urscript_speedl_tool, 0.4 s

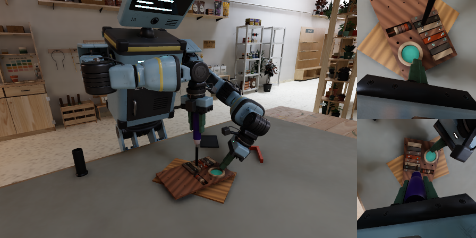R 60 270 703, 1 100 2, 77 0 -64, 34. L 162 429 693, -53 84 6, 12 1 99, 0. Base. Camera 472, -1 31 95, 100 3 0

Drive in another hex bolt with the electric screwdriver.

speedl(in_tool([0.007, 0.007, 0.006, 0.00, 0.00, 0.00]), a=5) # right
rq_move(208) # right
speedl(in_tool([0.000, 0.000, 0.000, 0.00, 0.00, 0.00]), a=5) # left
rq_move(255) # left
set_base([0.000, 0.000, 0.000])
